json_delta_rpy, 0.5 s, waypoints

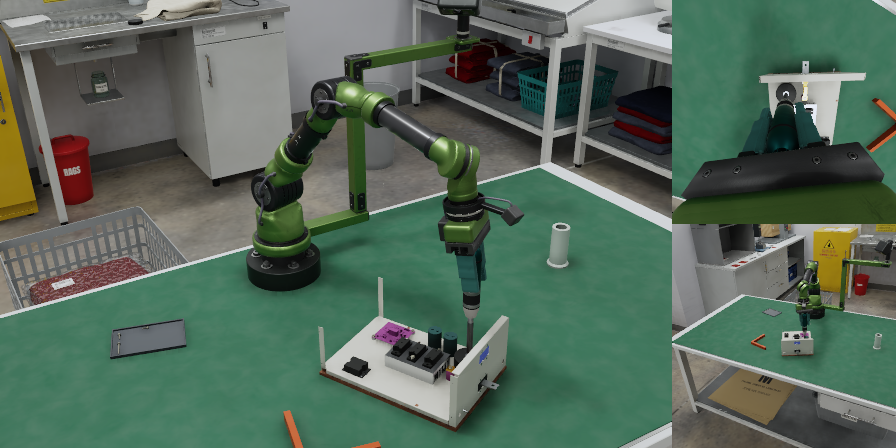R 517 142 205, 13 10 -99, 58 -81 0, 32. Camera 1417 -569 905, -79 40 -46, 47 88 -4

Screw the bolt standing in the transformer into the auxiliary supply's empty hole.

{"arm": {"position": {"x": -0.2, "y": -1.0, "z": -3.3}, "grip": 0.00}}
